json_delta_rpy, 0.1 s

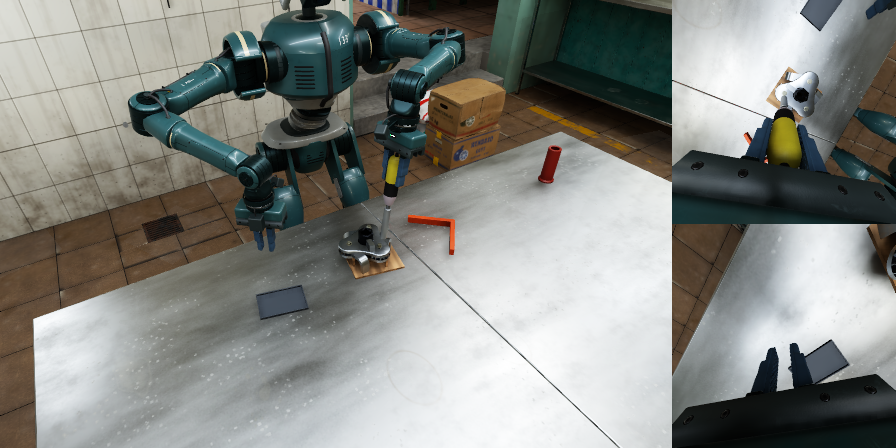R 460 -320 93, 0 0 -100, 58 81 0, 17. L 550 -23 250, 3 -14 -99, -97 -24 0, 33. Base. Camera 1295 -501 806, -72 32 -62, 43 90 -3

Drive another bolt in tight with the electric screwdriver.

{"left": {"position": {"x": 0.7, "y": -1.6, "z": -1.0}, "grip": 0.00}}
